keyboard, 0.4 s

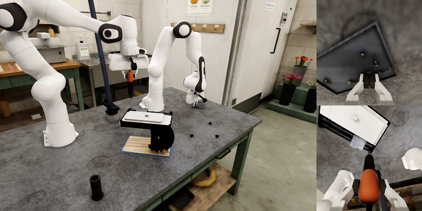R -144 260 968, 0 100 -1, -93 0 -36, 34. L 321 634 1462, 0 100 0, -72 0 -69, 2. Camera 649, 1 41 91, 100 -2 0

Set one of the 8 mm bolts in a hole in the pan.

R> r5 x10 L> x2
